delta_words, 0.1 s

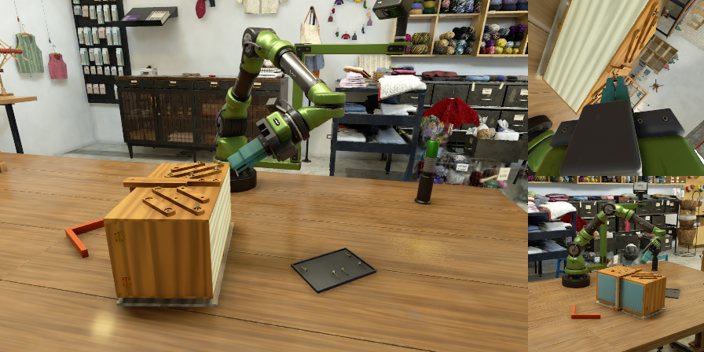R -53 186 614, -84 52 -15, -27 -65 -71, 6. Camera 400, 0 33 95, 100 -1 0

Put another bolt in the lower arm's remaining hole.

R left 42 up 17 away 22 tipaway 8 ccw 6 tipleft 11 close 6
